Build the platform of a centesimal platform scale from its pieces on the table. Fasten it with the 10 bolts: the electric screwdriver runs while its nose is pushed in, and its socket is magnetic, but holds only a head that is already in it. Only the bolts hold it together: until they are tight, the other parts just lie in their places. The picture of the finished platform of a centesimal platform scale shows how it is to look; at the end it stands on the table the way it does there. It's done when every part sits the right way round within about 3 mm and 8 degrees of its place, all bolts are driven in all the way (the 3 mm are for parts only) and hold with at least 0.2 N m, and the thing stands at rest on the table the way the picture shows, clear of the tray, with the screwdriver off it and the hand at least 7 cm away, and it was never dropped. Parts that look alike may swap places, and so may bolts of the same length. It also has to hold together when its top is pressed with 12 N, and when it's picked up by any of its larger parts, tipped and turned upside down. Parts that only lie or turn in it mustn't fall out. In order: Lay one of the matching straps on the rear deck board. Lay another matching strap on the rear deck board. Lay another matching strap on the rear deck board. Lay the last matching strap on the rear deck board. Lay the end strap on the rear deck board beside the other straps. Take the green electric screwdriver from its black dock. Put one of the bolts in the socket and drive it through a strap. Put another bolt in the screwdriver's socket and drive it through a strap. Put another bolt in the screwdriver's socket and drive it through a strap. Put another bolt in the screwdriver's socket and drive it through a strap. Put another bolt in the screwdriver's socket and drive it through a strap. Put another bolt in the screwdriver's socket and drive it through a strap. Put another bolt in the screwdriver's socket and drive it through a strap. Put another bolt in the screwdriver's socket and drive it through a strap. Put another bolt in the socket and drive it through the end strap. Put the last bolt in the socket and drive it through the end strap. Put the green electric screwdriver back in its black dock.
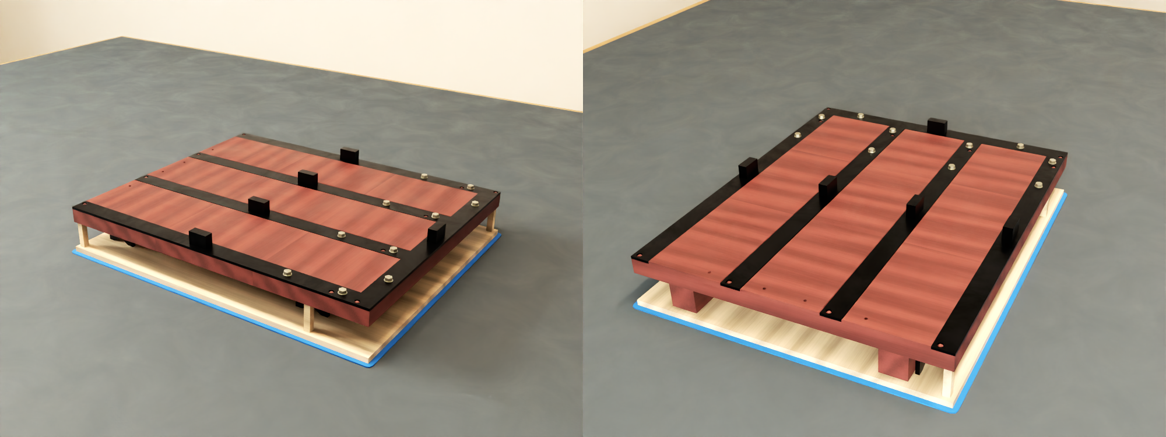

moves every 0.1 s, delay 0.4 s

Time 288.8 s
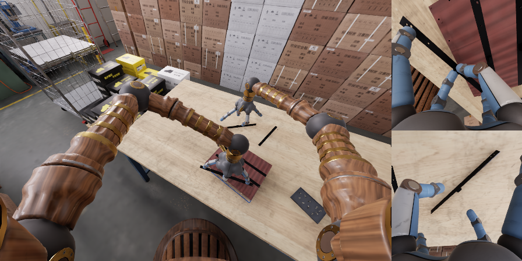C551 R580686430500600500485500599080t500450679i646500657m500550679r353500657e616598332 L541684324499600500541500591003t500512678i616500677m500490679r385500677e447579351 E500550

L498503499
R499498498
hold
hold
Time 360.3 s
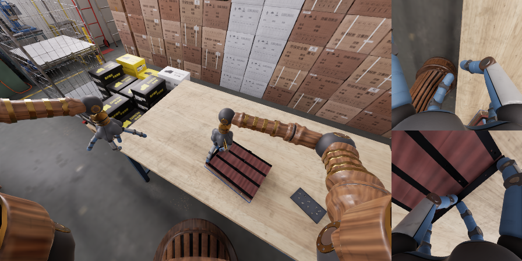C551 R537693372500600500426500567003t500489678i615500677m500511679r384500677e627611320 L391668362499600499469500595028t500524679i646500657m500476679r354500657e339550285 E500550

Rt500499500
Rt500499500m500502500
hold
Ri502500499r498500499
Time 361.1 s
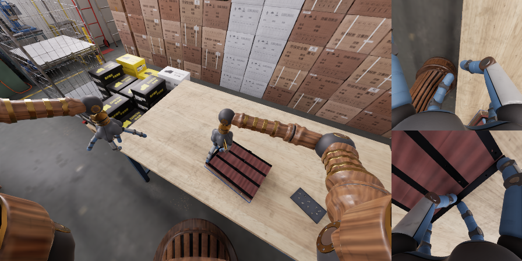C551 R537693372500600500426500567008t500487679i615500677m500514679r384500677e627611320 L391668362499600499469500595028t500524679i646500657m500476679r354500657e339550285 E500550

R502499499
R502499498
R502499497
R503500497
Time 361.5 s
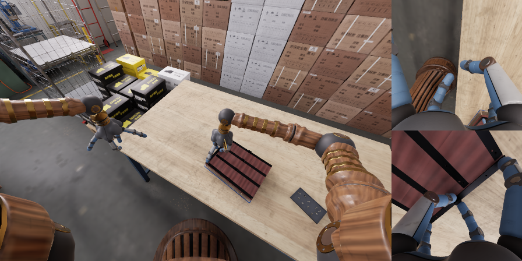C551 R537693372500600500426500567011t500485679i617500676m500516679r383500676e627611320 L391668362499600499469500595028t500524679i646500657m500476679r354500657e339550285 E500550

hold
R502499498
R502499498i509500496r492500496
R502500498
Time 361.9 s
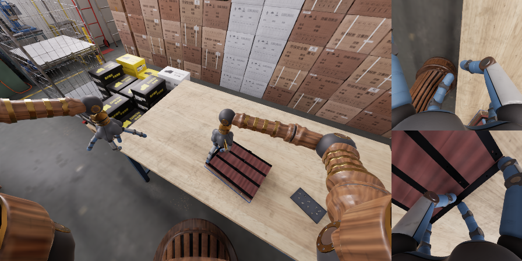C551 R538693371500600500426500567012t500485679i617500676m500516679r383500676e628611320 L391668362499600499469500595028t500524679i646500657m500476679r354500657e339550285 E500550

R502500498
Rt500499500m500500499
R500497500m500500499
R499495501t500499500
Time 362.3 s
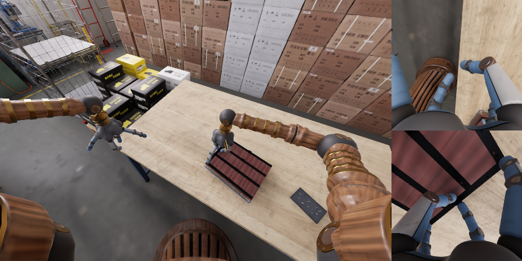C551 R539693371500600500426500567012t500485679i623500673m500516679r377500673e629611319 L391668362499600499469500595028t500524679i646500657m500476679r354500657e339550285 E500550

R499489501t500496500i509500494m500503500r490500494
R500482500t500498500i514500491m500502500r485500490
R501478499t500494500i516500489m500505500r484500489e502488505
R502478499t500498500i511500492m500502500r489500492
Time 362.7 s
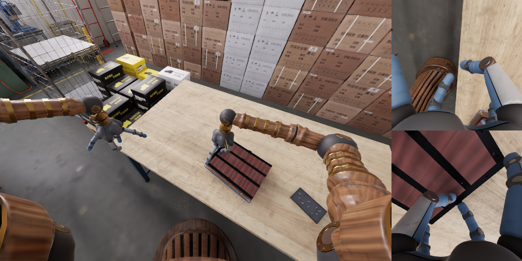C551 R538692371500600500426500567013t500484679i625500672m500516678r375500672e628611319 L391668362499600499469500595028t500524679i646500657m500476679r354500657e339550285 E500550

R501482499t500495500i507500494m500505500r493500495
R500488499i504500496r496500497
R500493499
Ri502500499
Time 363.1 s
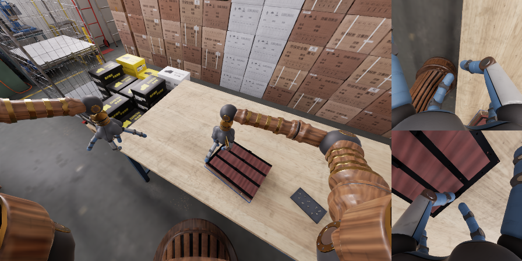C551 R538685371500600500426500567021t500480679i640500663m500520678r360500662e629607320 L391668362499600499469500595028t500524679i646500657m500476679r354500657e339550285 E500550

hold
hold
hold
hold
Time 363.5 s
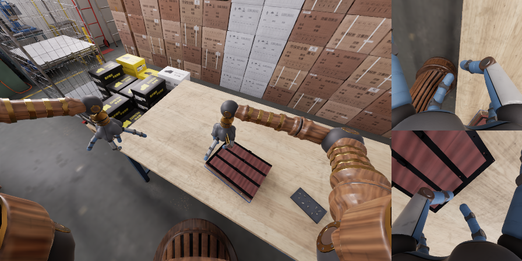C551 R538680371500600500426500567028t500476679i645500658m500523678r354500658e630605321 L391668362499600499469500595028t500524679i646500657m500476679r354500657e339550285 E500550

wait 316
Lt500502501i499500501m500497501r501500501
Lt500519506i493500506m500480506r507500506
Lt500544508i480500514m500450508r520500514
Lt500565503i470500518m500432503r530500518
Lt500560496i472500515m500434494r528500515
Lt500542492r518500509
